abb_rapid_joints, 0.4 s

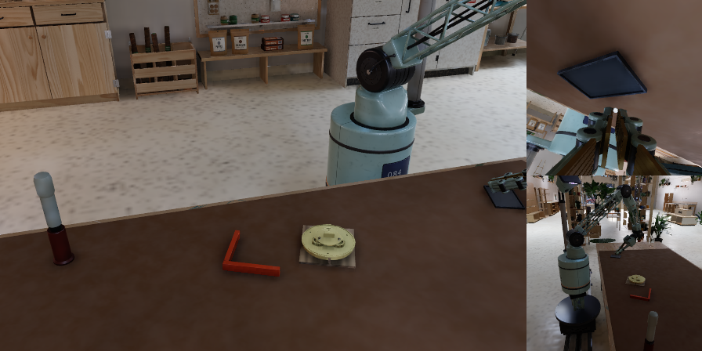R joints -5 48 111 -2 76 -11, 479 28 56, -81 -10 -58, 22 -97 -14, 6. Torso joints 8. Base. Camera 1112 -1124 736, -74 45 -49, 52 85 0
MoveAbsJ [-4.8,48.2,110.7,-1.9,75.5,-10.6], vmax, fine, tool0;
g_MoveTo 6.1;
Set_torso [8.1];
Set_base [0.0,0.0,0.0];

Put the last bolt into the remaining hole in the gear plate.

MoveAbsJ [8.8,44.0,115.9,4.7,68.3,-21.2], vmax, fine, tool0;
g_MoveTo 5.3;
Set_base [0.0,0.1,0.0];
